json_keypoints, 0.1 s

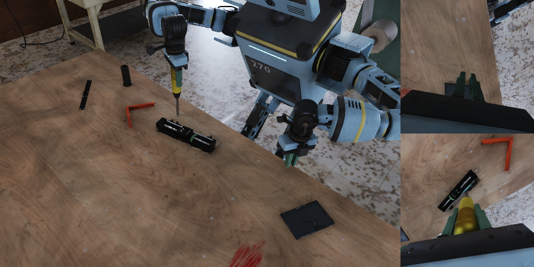R 465 -189 255, 0 0 -100, -35 -93 0, 35. L 398 292 121, 0 0 -100, -87 50 0, 11. Base. Camera 1092 535 879, -53 -50 -68, -70 72 1
{"right": {"points": [464.9, -189.8, 374.8, 474.6, -164.0, 254.9, 455.3, -215.0, 254.7]}, "left": {"points": [398.1, 292.3, 240.7, 384.6, 300.0, 120.7, 411.4, 284.5, 120.7]}, "base": [0.0, 0.0, 0.000]}

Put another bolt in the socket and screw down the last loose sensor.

{"right": {"points": [458.7, -219.4, 360.8, 466.6, -197.9, 240.9, 451.0, -240.3, 240.7]}, "left": {"points": [398.7, 292.0, 240.8, 385.1, 299.9, 120.8, 411.8, 284.5, 120.7]}}
